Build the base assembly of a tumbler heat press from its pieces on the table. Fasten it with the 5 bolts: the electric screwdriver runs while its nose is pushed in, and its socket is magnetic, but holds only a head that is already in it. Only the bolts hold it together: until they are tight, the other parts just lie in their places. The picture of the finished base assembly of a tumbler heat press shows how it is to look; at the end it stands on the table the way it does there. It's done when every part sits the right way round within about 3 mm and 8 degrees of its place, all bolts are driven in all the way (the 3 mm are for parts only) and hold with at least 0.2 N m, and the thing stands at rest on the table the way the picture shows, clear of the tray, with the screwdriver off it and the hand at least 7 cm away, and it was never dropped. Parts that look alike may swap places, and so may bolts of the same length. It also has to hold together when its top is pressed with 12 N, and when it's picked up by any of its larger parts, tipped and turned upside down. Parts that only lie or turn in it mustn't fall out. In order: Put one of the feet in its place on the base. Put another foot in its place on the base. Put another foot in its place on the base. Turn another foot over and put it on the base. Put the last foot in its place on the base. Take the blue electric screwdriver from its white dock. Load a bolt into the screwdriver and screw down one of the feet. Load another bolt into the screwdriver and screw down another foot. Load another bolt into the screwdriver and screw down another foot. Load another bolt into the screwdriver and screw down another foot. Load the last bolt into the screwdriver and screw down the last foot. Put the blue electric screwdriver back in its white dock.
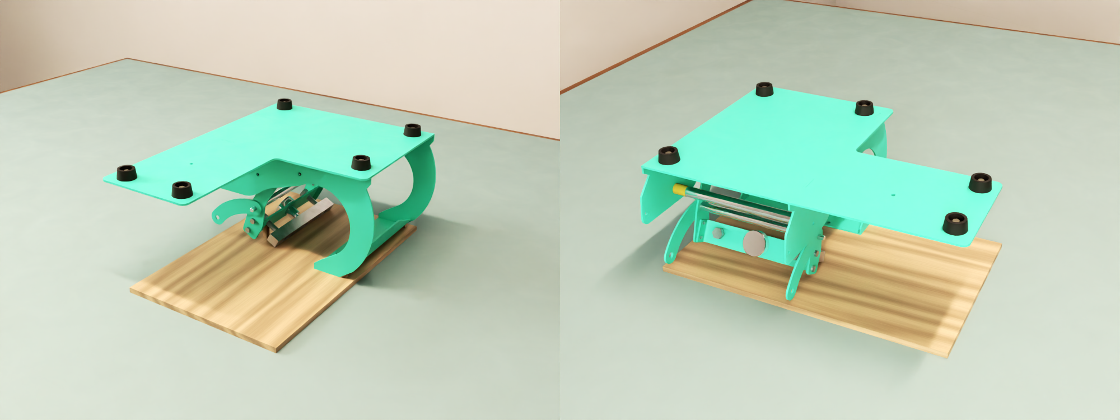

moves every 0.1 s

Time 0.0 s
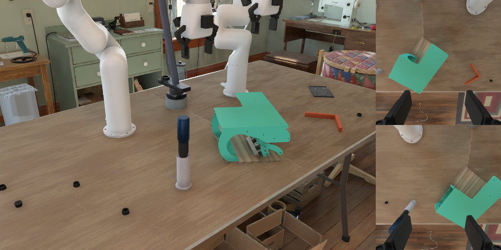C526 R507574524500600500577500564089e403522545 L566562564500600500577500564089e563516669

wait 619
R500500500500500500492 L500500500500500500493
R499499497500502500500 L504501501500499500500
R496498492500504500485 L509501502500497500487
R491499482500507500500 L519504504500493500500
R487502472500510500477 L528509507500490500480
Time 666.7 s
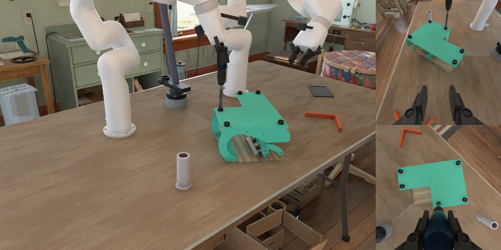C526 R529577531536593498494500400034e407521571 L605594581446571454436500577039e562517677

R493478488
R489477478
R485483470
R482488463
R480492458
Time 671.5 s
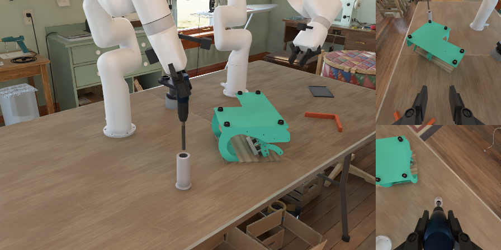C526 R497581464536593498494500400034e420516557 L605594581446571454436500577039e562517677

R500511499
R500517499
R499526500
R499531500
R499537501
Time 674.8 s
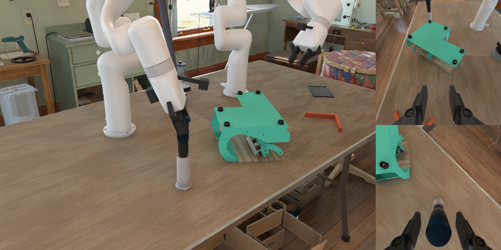C526 R497605464536593497494500400062e425516554 L605594581446571454436500577039e562517677

R500468500
R500469500
R501470500
R500476499
R500485498
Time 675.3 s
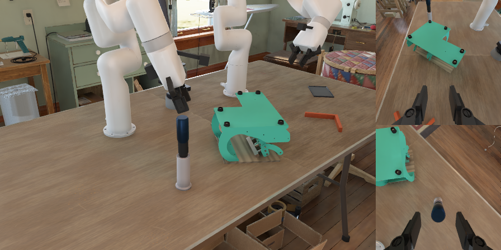C526 R497590464536593497493499400062e421516557 L605594581446571454436500577039e562517677

R501493499
R500497500
R500499500
hold
hold
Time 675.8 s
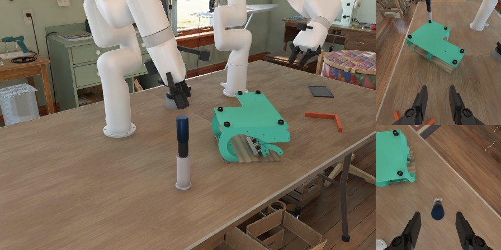C526 R497588464536593497494499400062e421516557 L605594581446571454436500577039e562517677

hold
hold
hold
hold
hold
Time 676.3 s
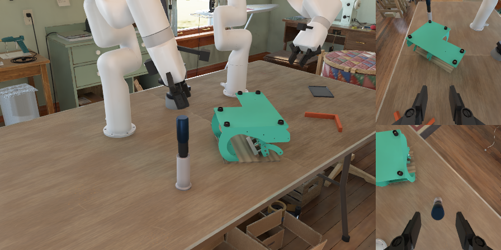C526 R497588464536593497494500400062e421516557 L605594581446571454436500577039e562517677

done
